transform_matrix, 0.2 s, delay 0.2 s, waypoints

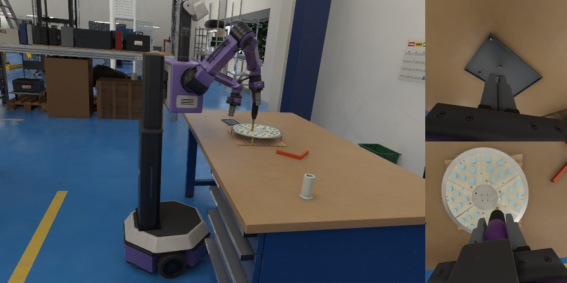R 467 -79 226, 20 -1 -98, -4 -100 1, 36. L 489 358 54, -16 -10 -98, 52 -85 0, 6. Base. Camera -311 -1701 523, 30 91 -29, 95 -29 8
right matrix: 0.980 -0.035 0.196 0.467 -0.033 -0.999 -0.015 -0.079 0.196 0.008 -0.980 0.226; gripper: 0.036
left matrix: 0.838 0.522 -0.160 0.489 0.512 -0.853 -0.102 0.358 -0.190 0.003 -0.982 0.054; gripper: 0.006
base: 0.000 0.000 0.000

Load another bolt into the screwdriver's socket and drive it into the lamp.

right matrix: 0.979 -0.041 0.197 0.467 -0.039 -0.999 -0.017 -0.079 0.198 0.009 -0.980 0.226; gripper: 0.000
left matrix: 0.959 -0.157 -0.235 0.487 -0.153 -0.988 0.032 0.362 -0.238 0.005 -0.971 0.049; gripper: 0.008
base: 0.000 0.000 0.001
